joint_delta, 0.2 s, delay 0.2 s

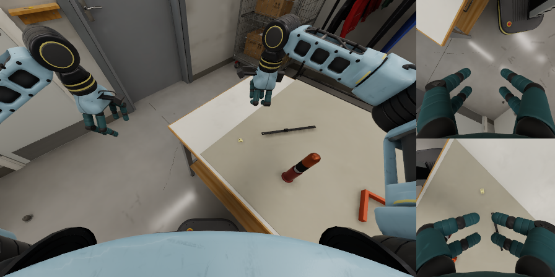R joints 98 37 -90 82 96 -96 51, 539 -181 239, 0 0 -100, 100 -10 0, 16, tips 19 -16 109, 19 16 109, -19 16 109, -19 -16 109. L joints 76 69 -60 114 92 -108 34, 422 303 251, 0 1 -100, -98 18 0, 50, tips 19 33 131, 19 -33 131, -19 -33 131, -19 33 131. Torso joints 665. Base. Head 0 55. Camera 126 1 594, 57 0 -82, 0 -100 0

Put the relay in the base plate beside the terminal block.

R436507480511457566501501t500500500i500500500m500499500r500500500 L500500500500500500500501t500500500i500500500m500500500r500500500 B500500500
